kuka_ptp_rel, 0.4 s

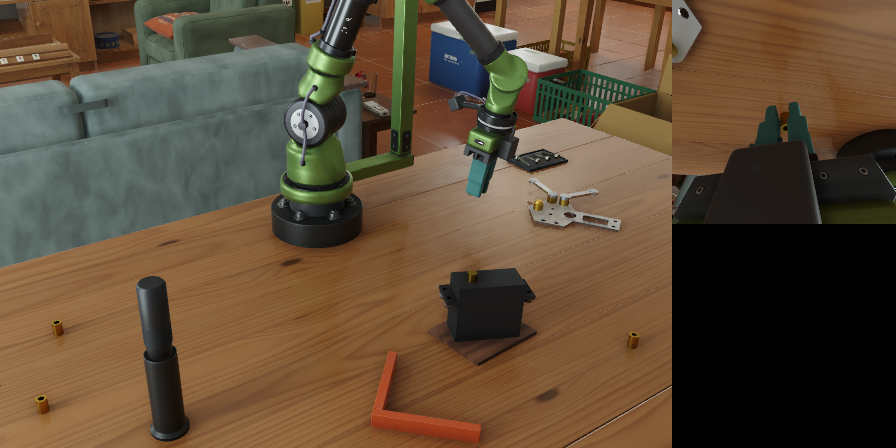R joints -33 15 23 125 -16 57 21, 157 249 78, -16 -6 -99, 35 -94 0, 13. Camera 1062 -653 647, -74 49 -46, 55 84 0

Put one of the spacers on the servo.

PTP_REL {A1 9.77, A2 1.38, A3 -3.02, A4 -6.01, A5 -6.83, A6 7.14, A7 -26.54}
GRIP(0.1)
